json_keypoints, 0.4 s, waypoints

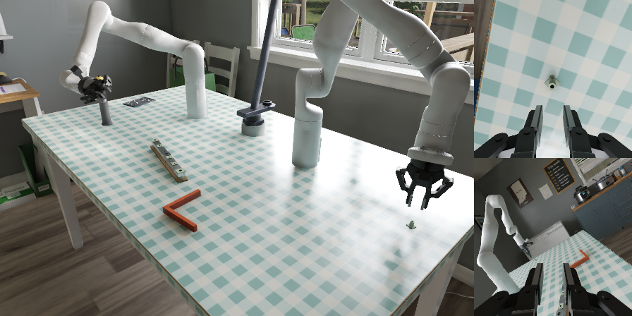R 541 -181 1004, 0 100 8, 85 4 -53, 22. L 121 745 835, 0 -1 -100, 34 -94 1, 24. Camera 980 1032 1339, -59 -68 -44, -76 65 -1
{"right": {"points": [541.0, -300.5, 994.3, 523.2, -181.7, 1014.8, 559.1, -180.0, 992.2]}, "left": {"points": [120.7, 745.5, 954.5, 128.1, 724.1, 834.7, 113.4, 765.4, 834.4]}}

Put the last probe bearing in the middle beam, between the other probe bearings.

{"right": {"points": [541.0, -300.5, 994.4, 523.2, -181.7, 1014.9, 559.1, -180.0, 992.2]}, "left": {"points": [138.3, 752.0, 911.3, 145.5, 730.8, 791.5, 130.9, 771.9, 791.2]}}
